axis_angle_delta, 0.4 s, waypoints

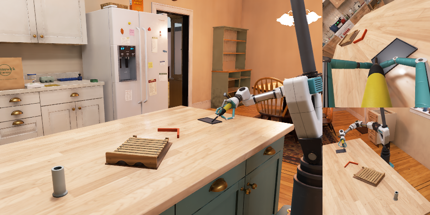R 649 -190 39, 21 85 -48, 22 -52 -82, 20, tips 0 -15 166, 14 9 166, -14 9 166. Base. Camera -257 1259 446, 69 -69 -20, -71 -71 -1

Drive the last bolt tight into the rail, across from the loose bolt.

position: 0.0 0.0 0.3; rotation: -0.99 -0.11 -0.02 0.3; gripper: 0.5; thumb: 0.0 1.6 -1.1; index: -2.9 -1.4 -2.3; middle: 2.5 -1.1 -1.9
base: 0.0 0.0 0.0
